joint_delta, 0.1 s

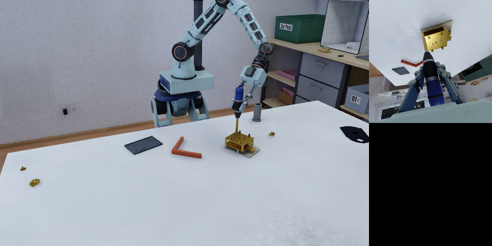R joints -49 37 -28 102 -37 51 115, 554 55 181, 31 -62 -72, 90 44 0, 34. Torso joints 310. Base. Camera 1581 -581 663, -85 32 -43, 36 93 -1

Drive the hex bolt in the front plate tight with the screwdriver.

R491516484502514482498486
